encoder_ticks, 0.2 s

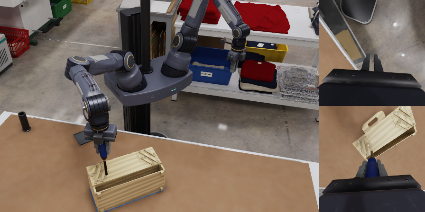R joints 54 53 69 53 -69 96 30, 525 -519 310, 0 0 -100, 61 79 0, 30. L joints -8 3 -23 116 -21 58 11, 344 330 313, 0 -1 -100, -26 97 -1, 11. Torso joints 594. Base. Camera 1339 -799 1186, -66 43 -62, 54 84 2
2667,2646,2837,2652,1269,3138,2390,30,1958,2084,1788,3370,1807,2702,2176,11,594,0,0,2048

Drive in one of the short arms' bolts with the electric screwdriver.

2678,2651,2834,2679,1272,3120,2405,0,1958,2084,1788,3370,1807,2702,2175,11,594,0,0,2048
